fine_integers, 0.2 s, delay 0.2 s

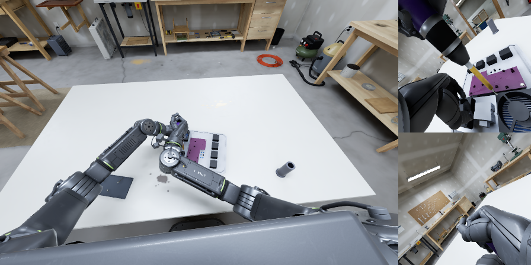R 539 59 1008, 91 41 -8, 42 -91 5, 0, tips 30 55 85, 17 32 57, 5 30 59, -7 24 57, -17 24 56. L 539 54 837, 6 -17 -98, -33 93 -18, 2, tips 15 -28 91, 15 -51 91, 5 -36 62, -9 -34 55, -18 -33 50. Base. Head -6 54. Camera 127 -6 1454, 58 -6 -81, -10 -99 0
53898,5859,100843,-20797,-5042,-19339,0,2979,5489,8534,1691,3223,5655,477,3028,5873,-738,2436,5700,-1749,2358,5591,53923,5444,83707,-5328,30519,-2784,247,1457,-2824,9070,1507,-5063,9119,484,-3600,6235,-855,-3374,5525,-1779,-3259,5019,0,0,0,-1036,9419

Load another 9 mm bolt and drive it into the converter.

53891,5857,100157,-20849,-5050,-19287,0,2909,5664,8439,1684,3727,4658,467,3820,4371,-879,3532,4299,-1881,3454,3814,53904,5449,83720,-5327,30518,-2783,217,1466,-2841,8985,1492,-5049,9108,471,-3612,6259,-861,-3428,5485,-1756,-3252,5025,-3,-9,2,-1038,9432
